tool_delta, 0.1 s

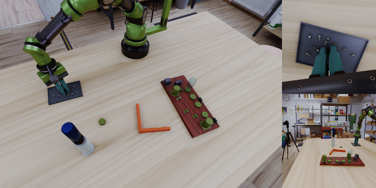R -319 568 394, 13 99 -11, -69 1 -73, 9. Camera 588, 6 83 56, 100 -7 0

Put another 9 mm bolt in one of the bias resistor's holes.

R500500501500500500491
